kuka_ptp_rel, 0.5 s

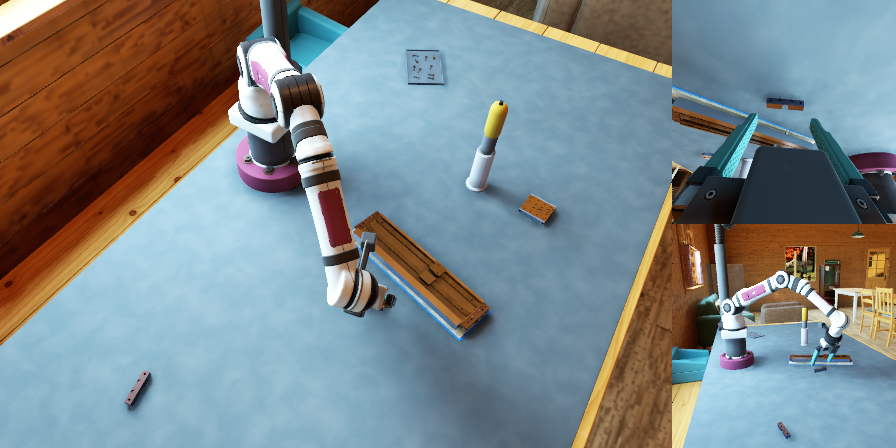R joints 39 60 69 -8 90 4, 374 -199 50, -11 49 -86, -98 -21 0, 78. Camera 606 -670 946, -33 51 -80, 84 55 0

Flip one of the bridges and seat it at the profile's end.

PTP_REL {A1 -6.78, A2 -13.35, A3 21.48, A4 0.57, A5 -31.33, A6 20.34}
GRIP(74.8)
